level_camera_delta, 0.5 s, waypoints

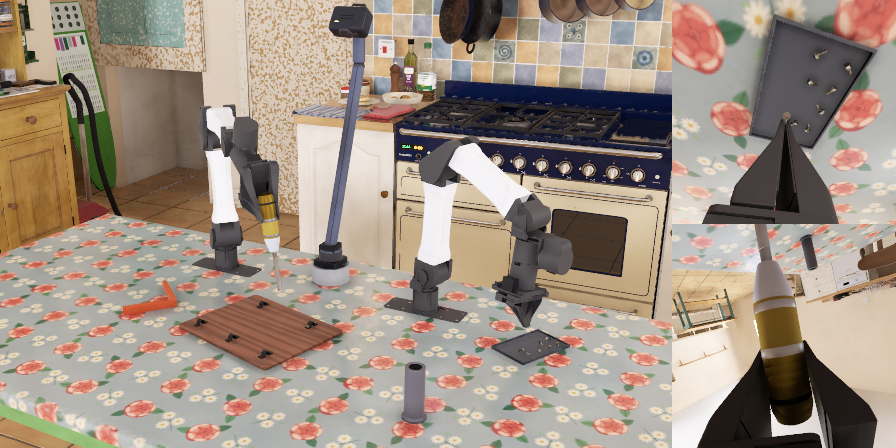R -153 562 1726, 39 36 -85, 92 -8 39, 36. L 414 783 1641, -13 99 -9, 62 1 -78, 1. Camera 1600, 0 32 95, 100 1 0

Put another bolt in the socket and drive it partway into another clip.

R501499500500500499490 L363491442512450531499
